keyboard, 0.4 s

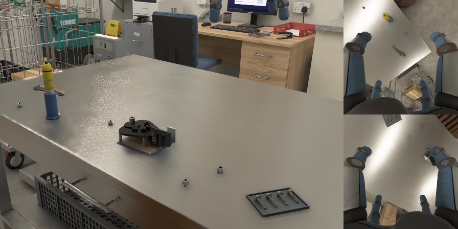R 185 100 944, 5 100 -1, -64 4 77, 195, tips 0 -110 179, 109 0 179, 0 109 179, -109 0 179. L -512 31 1322, 0 100 0, -64 0 -77, 195, tips 0 110 179, 110 0 179, 0 -110 179, -110 0 179. Base. Camera 488, 0 37 93, 100 -1 0

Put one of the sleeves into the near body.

R> d2 f2 s25 e8 l1
